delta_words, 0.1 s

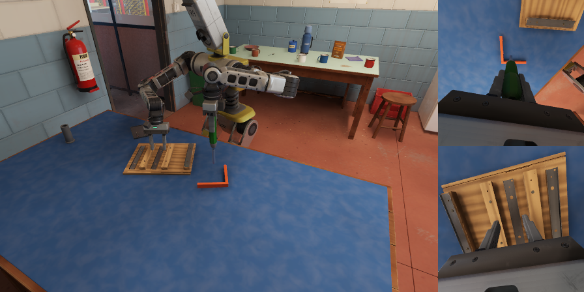R -298 664 1003, 0 97 -24, -100 0 1, 48. L -27 467 846, 0 100 0, 19 0 98, 28. Base. Camera 734, 0 55 84, 100 1 0

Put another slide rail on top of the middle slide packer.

R left 9 near 3 tipnear 1 L up 1 tipaway 0 close 28
